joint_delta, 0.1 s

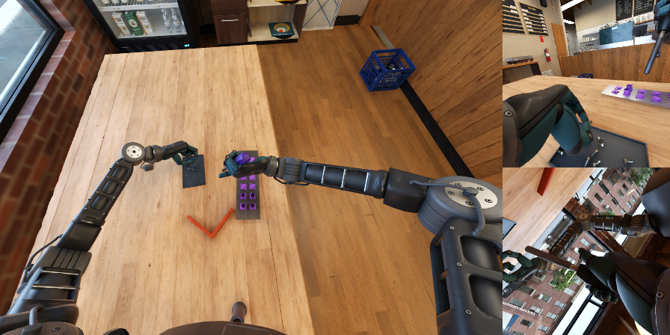R joints 80 29 -114 96 -132 -46 118, 474 123 238, 55 81 18, -83 53 16, 0, tips 65 95 79, 21 34 78, 5 29 68, -11 35 70. L joints 9 46 -13 88 97 -57 -34, 520 287 41, -7 -52 -85, -84 50 -23, 0, tips 18 -39 106, 19 -52 108, 6 -45 63, -10 -43 56. Torso joints 321. Base. Head 7 66. Camera 219 7 702, 41 5 -91, 12 -99 0

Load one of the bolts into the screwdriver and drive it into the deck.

R484441519464520526488500t499500501i501500494m500502494r500502496 L438483555505574513524500t500495498i502505497m500500500r500500500 B500500500
